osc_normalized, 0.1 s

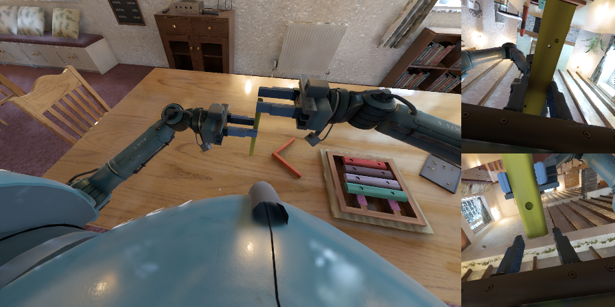R 402 -3 296, 0 100 0, -100 0 0, 46. L 401 8 214, 0 -100 0, 100 0 0, 31. Base. Camera 102 13 488, 59 11 -80, 18 -98 0

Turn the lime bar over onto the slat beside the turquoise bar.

[0.000, 0.000, 0.000, 0.000, 0.000, 0.000, 0.89, 0.000, 0.000, 0.000, 0.000, 0.000, 0.000, 0.99, 0.000, 0.000, 0.000]
